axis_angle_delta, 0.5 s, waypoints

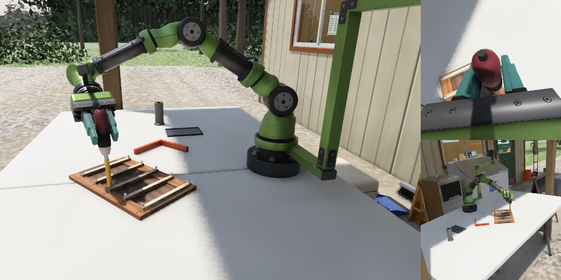R 481 108 164, -30 79 -54, 94 35 0, 35. Camera 393 787 382, -22 -92 -33, -97 22 2

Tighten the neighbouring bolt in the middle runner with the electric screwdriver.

position: 0.0 -0.1 -0.5; rotation: -0.72 -0.69 0.08 0.4; gripper: 2.5
